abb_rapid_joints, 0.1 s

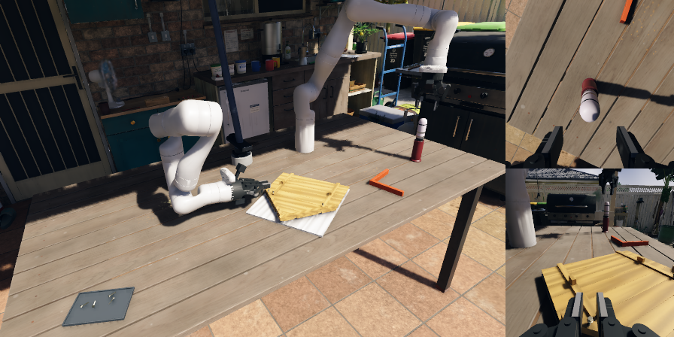R joints 3 73 16 129 -86 94 -157, 346 -79 69, 0 98 -18, 100 1 2, 14. L joints -15 33 42 79 -21 77 117, 451 651 256, 0 0 -100, -87 -50 0, 56. Camera 1196 -535 641, -80 39 -46, 47 88 -7
T_ROB_R: MoveAbsJ [2.6,73.0,15.7,128.8,-86.2,93.7,-157.1], vmax, fine, tool0;
T_ROB_R: g_MoveTo 14.2;
T_ROB_L: MoveAbsJ [-14.8,32.7,42.2,78.5,-21.5,77.0,117.4], vmax, fine, tool0;
T_ROB_L: g_MoveTo 56.2;

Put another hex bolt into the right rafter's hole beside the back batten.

T_ROB_R: MoveAbsJ [1.9,70.7,17.1,129.3,-84.8,93.1,-155.6], vmax, fine, tool0;
